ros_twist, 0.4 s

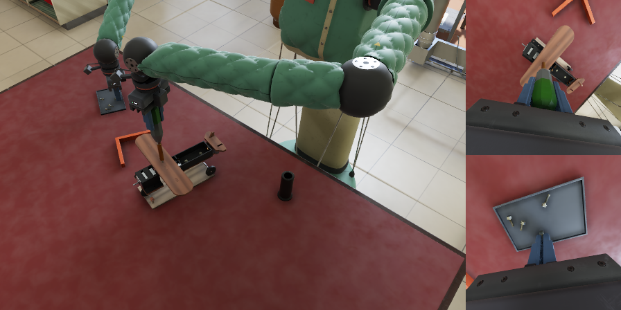R 608 -567 19, 0 0 -100, -54 -84 0, 3. L 778 -107 294, 0 1 -100, -98 -21 0, 33. Camera 1254 583 1057, -51 -44 -74, -65 76 0

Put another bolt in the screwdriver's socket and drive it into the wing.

right_twist: {linear: {x: 0.025, y: 0.072, z: 0.070}, angular: {x: 0.15, y: 0.02, z: 0.40}}
right_gripper: {position: 0.000}
left_twist: {linear: {x: -0.003, y: 0.000, z: -0.019}, angular: {x: 0.00, y: 0.00, z: 0.00}}
left_gripper: {position: 0.020}
